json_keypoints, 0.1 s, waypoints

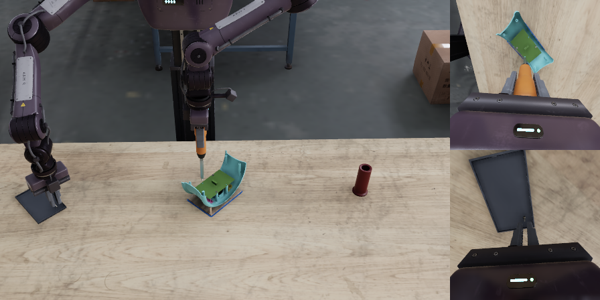R 493 -402 35, -1 0 -100, -62 79 0, 9. L 443 43 233, 0 0 -100, 100 0 0, 35. Base. Camera 1564 95 1176, -75 1 -66, 2 100 0
{"right": {"points": [493.9, -401.6, 155.2, 502.0, -413.1, 35.1, 484.4, -390.6, 35.2]}, "left": {"points": [442.7, 43.3, 353.3, 470.4, 43.1, 233.4, 415.9, 43.1, 233.2]}, "base": [0.0, 0.0, 0.000]}

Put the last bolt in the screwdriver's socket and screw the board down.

{"right": {"points": [494.9, -401.3, 137.2, 503.6, -413.1, 17.2, 485.7, -390.4, 17.2]}, "left": {"points": [443.4, 43.6, 342.6, 453.8, 43.3, 222.6, 433.8, 43.3, 222.5]}, "base": [0.0, 0.6, 0.000]}
